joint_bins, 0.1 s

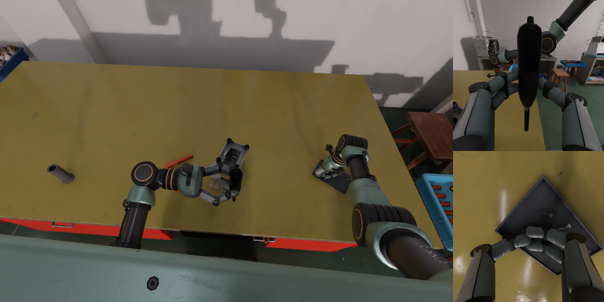R joints 29 14 45 13 -75 66, 543 -377 1, 0 0 -100, 24 -97 0, 0, tips 0 -5 129, 12 4 130, -12 4 130. L joints -14 1 112 90 -90 6, 340 9 290, 0 -100 -2, -100 0 -3, 26, tips 0 21 145, 12 -22 146, -12 -22 146. Torso joints 811. Base. Camera 122 6 799, 54 5 -84, 10 -100 0

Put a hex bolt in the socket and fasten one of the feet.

127 128 131 128 126 128 0 128 128 128 128 128 128 128 128 128 128 128 128 128 128 128 23 128 128 128 128 128 128 128 128 128 128 128 128 128
